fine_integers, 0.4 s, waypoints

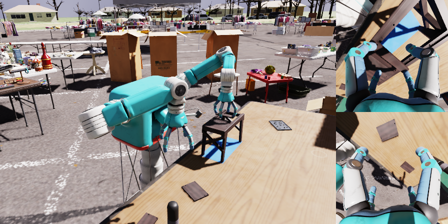R 384 -288 278, -1 0 -100, 0 -100 0, 124, tips 0 -69 123, 69 0 123, 0 69 123, -69 0 123. L 380 200 223, 0 0 -100, 2 100 0, 79, tips 0 46 123, 50 0 123, 0 -47 123, -50 0 123. Base. Camera 825 -938 722, -55 75 -38, 81 58 -2
38405,-28794,27817,-31406,-25,118,12391,0,-6872,12309,6864,0,12295,0,6859,12305,-6864,0,12294,38029,19997,22264,-236,-31408,30,7948,0,4633,12299,5016,0,12310,0,-4655,12322,-4970,0,12315,0,0,0

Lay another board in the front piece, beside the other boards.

38362,-28750,27884,-31405,-25,120,12375,0,-6865,12313,6857,0,12301,0,6852,12311,-6858,0,12300,38191,20113,21664,-248,-31568,-104,7871,0,4728,12296,1161,0,11311,0,-4629,12339,-1270,0,11418,15,0,-1
